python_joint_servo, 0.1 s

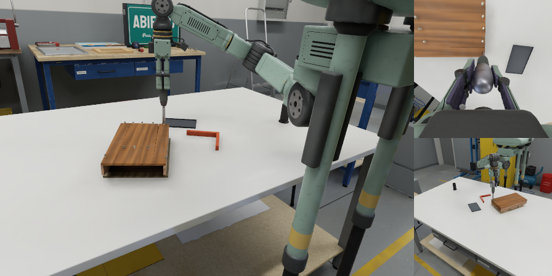R joints 25 96 -66 86 94 -114 2, 742 154 225, 1 -1 -100, 87 -48 1, 33. Torso joints 613. Base. Camera -174 598 460, 75 -53 -40, -56 -83 5
arm.servo_j([0.435, 1.668, -1.156, 1.507, 1.639, -1.996, 0.040])
arm.gripper.move(0.033)
torso.move(0.613)
base.move(0.000, 0.000, 0.000)

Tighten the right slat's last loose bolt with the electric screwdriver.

arm.servo_j([0.434, 1.664, -1.160, 1.507, 1.638, -1.995, 0.039])
arm.gripper.move(0.015)
